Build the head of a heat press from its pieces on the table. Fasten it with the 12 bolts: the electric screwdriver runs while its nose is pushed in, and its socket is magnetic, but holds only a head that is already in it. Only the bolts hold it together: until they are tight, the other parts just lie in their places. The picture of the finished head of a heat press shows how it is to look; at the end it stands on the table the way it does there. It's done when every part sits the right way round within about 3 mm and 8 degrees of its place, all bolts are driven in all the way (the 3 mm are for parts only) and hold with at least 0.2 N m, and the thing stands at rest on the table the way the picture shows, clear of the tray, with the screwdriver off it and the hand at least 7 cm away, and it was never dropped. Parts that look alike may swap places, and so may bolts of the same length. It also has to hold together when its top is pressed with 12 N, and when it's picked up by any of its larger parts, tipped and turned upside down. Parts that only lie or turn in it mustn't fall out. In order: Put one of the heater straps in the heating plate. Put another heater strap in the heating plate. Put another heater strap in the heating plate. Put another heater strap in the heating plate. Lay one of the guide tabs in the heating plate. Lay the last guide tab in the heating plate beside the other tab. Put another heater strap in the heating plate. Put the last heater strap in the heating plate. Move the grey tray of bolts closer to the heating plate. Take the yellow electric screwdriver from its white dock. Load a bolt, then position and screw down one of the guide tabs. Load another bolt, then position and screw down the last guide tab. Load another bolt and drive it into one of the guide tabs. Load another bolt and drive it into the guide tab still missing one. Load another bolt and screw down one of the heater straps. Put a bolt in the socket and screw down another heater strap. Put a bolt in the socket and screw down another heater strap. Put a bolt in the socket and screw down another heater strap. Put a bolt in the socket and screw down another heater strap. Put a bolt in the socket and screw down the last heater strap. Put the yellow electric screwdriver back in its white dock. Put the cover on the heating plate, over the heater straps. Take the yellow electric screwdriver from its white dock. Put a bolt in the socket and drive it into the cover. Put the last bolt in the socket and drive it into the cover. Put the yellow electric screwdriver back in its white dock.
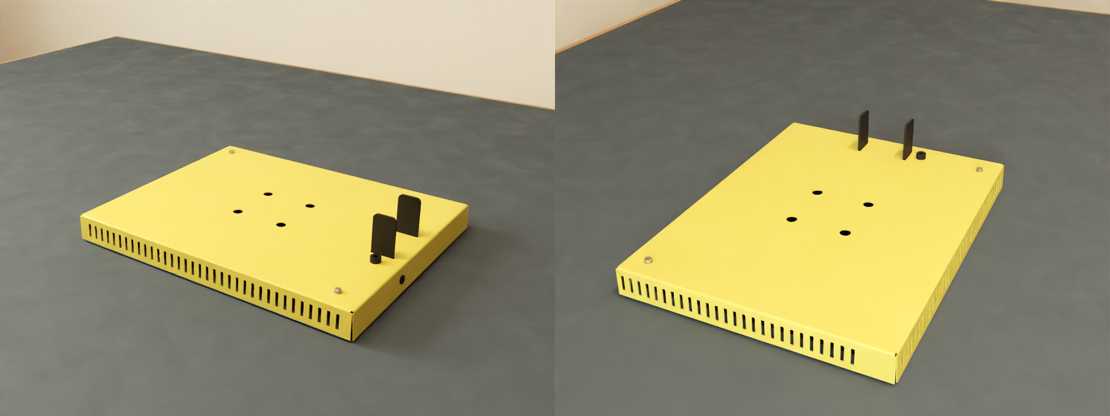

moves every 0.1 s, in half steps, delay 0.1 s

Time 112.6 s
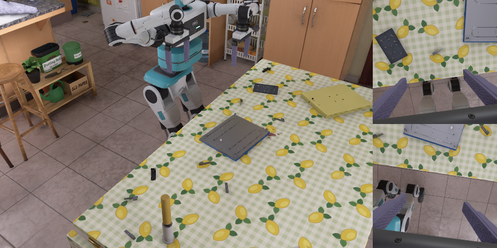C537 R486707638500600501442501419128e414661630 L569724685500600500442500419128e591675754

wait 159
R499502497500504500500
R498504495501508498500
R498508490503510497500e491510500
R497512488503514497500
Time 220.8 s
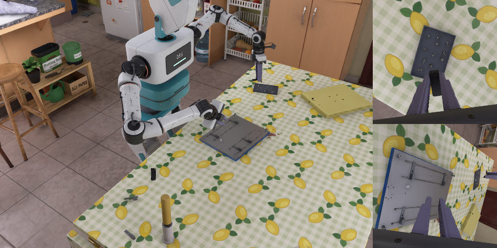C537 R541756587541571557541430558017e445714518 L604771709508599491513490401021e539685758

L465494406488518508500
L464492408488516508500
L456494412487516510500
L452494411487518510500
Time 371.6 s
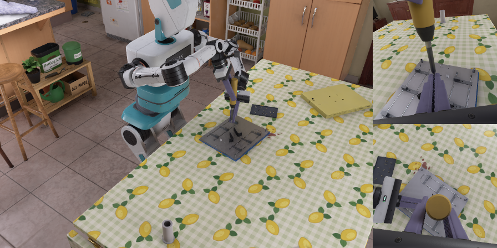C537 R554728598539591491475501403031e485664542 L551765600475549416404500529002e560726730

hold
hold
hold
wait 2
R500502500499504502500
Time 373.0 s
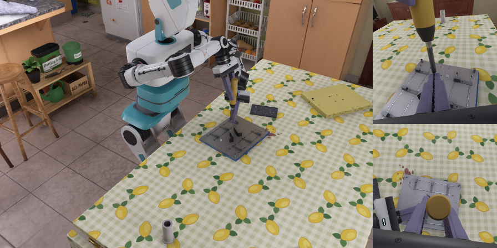C537 R553728597529592473431501428031e491660552 L552765600475548416404501529002e560726730

hold
R500502500
hold
hold
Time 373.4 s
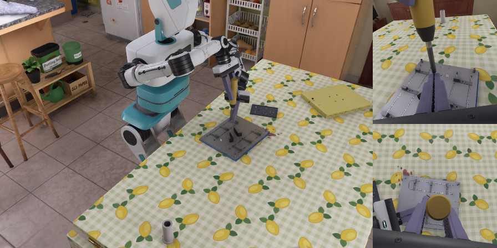C537 R553728597529592473429501429031e492659553 L551765600475549416404500529002e560726730

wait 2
L499500502
L499504502
R500500500500484500500 L499500502
R501498503500464500500 L499494502
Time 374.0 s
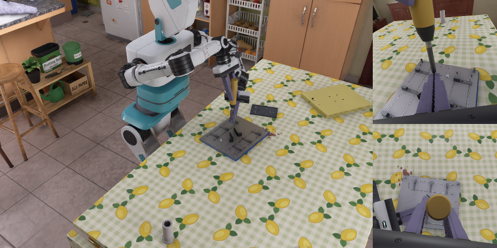C537 R553728597529592473431501428031e492659553 L551766600475548416404501529002e560726730

R501498503500452500500 L500492500
R501500503500450500500
R501502503499450502500 L500496500
R500502504499450502500
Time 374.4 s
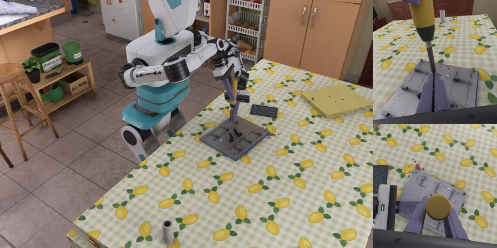C537 R554728598537592485460501408031e487661546 L551765600475549416404500529002e560726730

R500502504500450500500
R500500504500450500500
R498500504499450502500
R498502504499450502500
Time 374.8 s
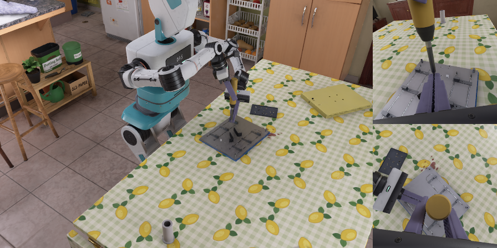C537 R554728599541591500498501400031e483666538 L551765600475548416404501529002e560726731

R499502502500450500500e482520477
R499502502500452500500 Le504494500
R499502502500466500500
hold
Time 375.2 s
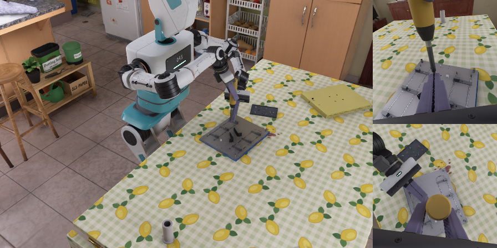C537 R553728599538591514534501406031e479671532 L551765600475549416404501529002e561725731

hold
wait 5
L499498497
L500502496
R501502503500500500500 L500504496
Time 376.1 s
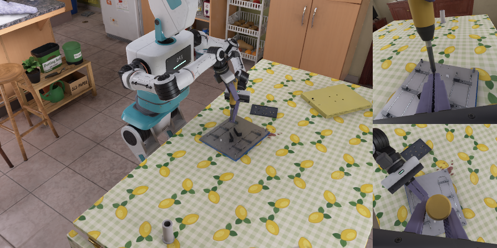C537 R553728599538591515537501407031e478672532 L551765600475549416404501529002e561725730

hold
R500498500500512500500
R499496497500532500500 L499496502
R499496497500546500500 L499494502
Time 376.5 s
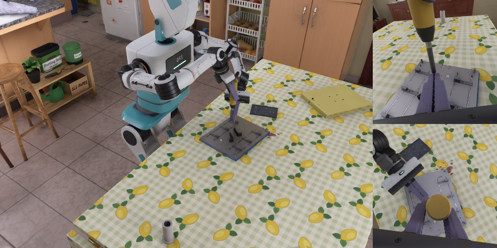C537 R553728599538591514533500406031e479672532 L551766599475548416404501529002e561726730

R500498496500550500500
R500500496502550501500
R499500497500550500500
R499498497500550500500
